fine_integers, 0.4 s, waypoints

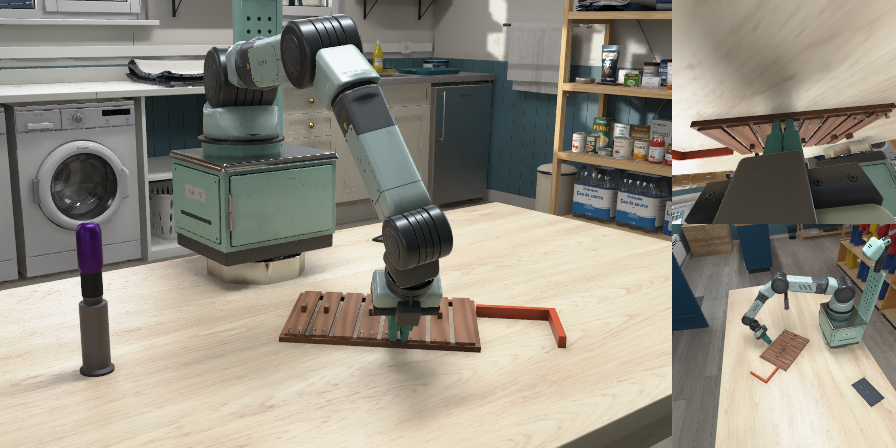R 475 -46 793, -50 33 -80, -56 -83 1, 6. Camera 1345 -839 1243, -77 59 -24, 61 79 1
47534,-4598,79302,-27018,8255,8963,605

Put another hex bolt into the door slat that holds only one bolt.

47453,-4543,78726,-27018,8254,8965,0
